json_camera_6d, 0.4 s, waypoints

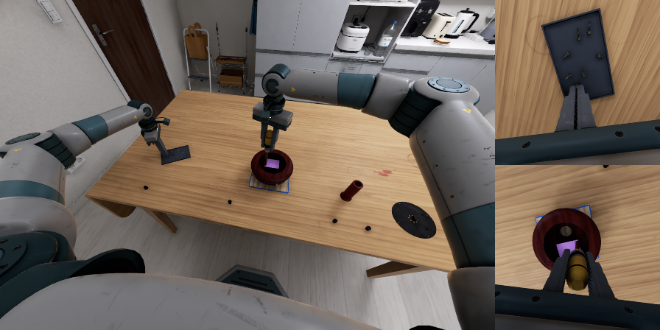R 83 -79 672, 0 63 78, -85 -41 33, 29. L -441 -65 881, 0 63 78, 25 76 -61, 2. Base. Camera 1423, 0 -63 -78
{"right": {"position": [0.083, -0.079, 0.672], "rotation": [-0.528, 0.662, -0.533, -0.849, -0.414, 0.328], "gripper": 0.029}, "left": {"position": [-0.441, -0.065, 0.881], "rotation": [0.969, -0.196, 0.153, 0.249, 0.755, -0.607], "gripper": 0.002}, "base": [0.000, 0.000, 0.000]}

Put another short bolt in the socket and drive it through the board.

{"right": {"position": [0.085, -0.076, 0.671], "rotation": [-0.528, 0.662, -0.532, -0.850, -0.415, 0.326], "gripper": 0.019}, "left": {"position": [-0.441, -0.065, 0.881], "rotation": [0.969, -0.196, 0.153, 0.249, 0.755, -0.606], "gripper": 0.000}, "base": [0.000, 0.000, 0.001]}
